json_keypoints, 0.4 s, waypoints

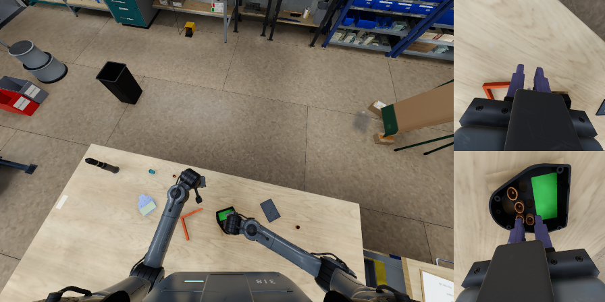R 161 -29 61, 1 0 -100, 96 29 1, 21. L 340 154 123, 0 0 -100, 14 -99 0, 21. Base. Head 0 69. Camera 216 0 970, 36 0 -93, 0 -100 0
{"right": {"points": [160.0, -29.2, 181.3, 141.0, -35.2, 61.2, 180.4, -23.2, 61.4]}, "left": {"points": [339.7, 153.9, 243.1, 343.0, 133.9, 123.1, 337.4, 174.1, 123.1]}, "base": [0.0, 0.0, 0.000], "head": [0.001, 1.200]}

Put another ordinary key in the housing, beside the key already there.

{"right": {"points": [159.1, -29.1, 201.5, 140.0, -35.3, 81.4, 179.3, -23.3, 81.6]}, "left": {"points": [339.6, 153.9, 243.1, 343.0, 133.9, 123.1, 337.3, 174.2, 123.1]}, "base": [0.0, -0.2, 0.000]}
